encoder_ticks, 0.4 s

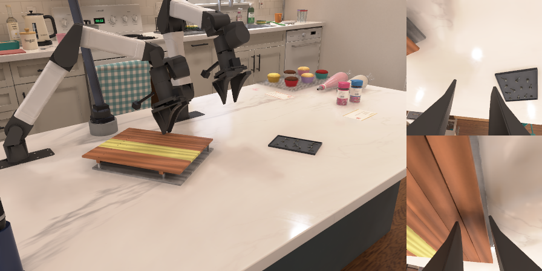R joints 70 40 67 61 114 34, 256 113 811, 45 4 -89, -51 83 -21, 32. L joints -3 -11 112 53 85 -10, 347 306 894, 43 -7 -90, 15 99 0, 39. Camera 1176 -420 1209, -75 55 -37, 60 80 -3
2850,2501,2815,2740,3344,2433,32,2018,1925,3326,2655,3015,1934,39

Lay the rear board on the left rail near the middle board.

2846,2489,2831,2732,3345,2428,32,2018,1925,3326,2655,3015,1934,39
